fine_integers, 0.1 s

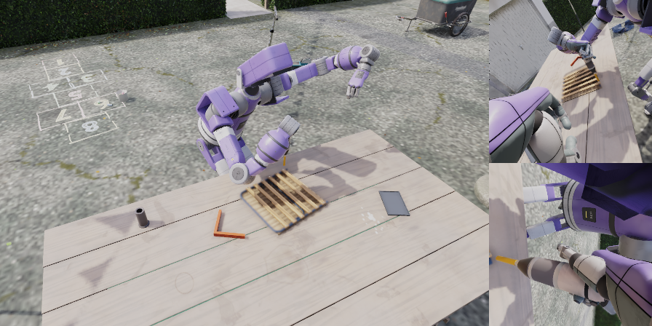R 349 49 210, 14 76 -64, -98 3 -17, 0, tips 72 92 78, 21 33 80, 4 36 71, -12 43 47. L 431 389 313, 0 0 -100, -19 98 0, 5, tips 18 -33 106, 18 -61 108, 6 -44 75, -10 -40 66. Base. Camera 1062 -961 1063, -55 53 -64, 70 72 -1
34855,4944,21021,-16938,16105,6056,0,7199,9214,7843,2064,3336,8019,450,3604,7055,-1211,4259,4698,43127,38906,31348,2960,-31264,36,486,1773,-3267,10640,1840,-6135,10822,575,-4370,7468,-993,-4024,6611,0,0,0

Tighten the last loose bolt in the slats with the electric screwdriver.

34992,4562,20613,-16980,16148,6014,0,6461,9543,8065,2085,3235,7340,549,3737,6422,-1314,4532,4636,43111,38903,31356,2961,-31266,43,489,1774,-3249,10644,1779,-6075,10841,567,-4369,7476,-997,-3984,6533,-1,-1,0
